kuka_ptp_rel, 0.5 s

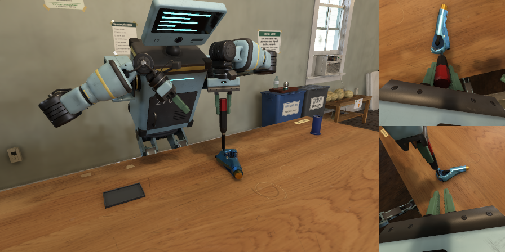R joints 102 50 -53 131 85 -75 13, 443 -102 974, 27 58 -77, 91 -42 0, 12. L joints 129 18 -83 96 -83 99 50, 485 32 957, 1 0 -100, -50 -87 -1, 28. Torso joints 338. Base. Camera 1115 -438 1143, -85 44 -29, 47 88 -5

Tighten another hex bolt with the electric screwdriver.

L: GRIP(1.5)
